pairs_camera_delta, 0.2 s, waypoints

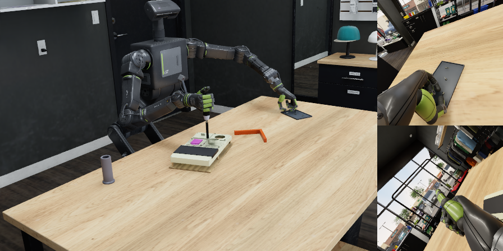R 133 -125 1864, 98 -10 -18, -14 28 -95, 0, tips 64 95 80, 22 31 67, 5 28 63, -11 27 62, -28 39 72. L 535 -73 2359, -3 100 8, -96 -5 29, 4, tips 17 -33 106, 18 -61 108, 6 -44 74, -10 -40 66, -22 -39 60. Base. Camera 731, -6 -94 -32

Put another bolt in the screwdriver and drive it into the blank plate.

R: position x=-3 y=+6 z=-17 rotation rx=+5.7 ry=+0.1 rz=-1.4 thumb thumb_x=+0 thumb_y=+0 thumb_z=+0 index index_x=+0 index_y=+3 index_z=-5 middle middle_x=+0 middle_y=+5 middle_z=-5 ring ring_x=+0 ring_y=+3 ring_z=-5 little little_x=+0 little_y=+0 little_z=-2 | L: position x=-1 y=+8 z=+2 rotation rx=-0.1 ry=+0.0 rz=-0.1 grip=+1 thumb thumb_x=+0 thumb_y=-1 thumb_z=+0 index index_x=+0 index_y=+0 index_z=+0 middle middle_x=+0 middle_y=+0 middle_z=+0 ring ring_x=+0 ring_y=+1 ring_z=-1 little little_x=+1 little_y=+0 little_z=+0 | base forward=+0 left=+0 turn_left=+0.0
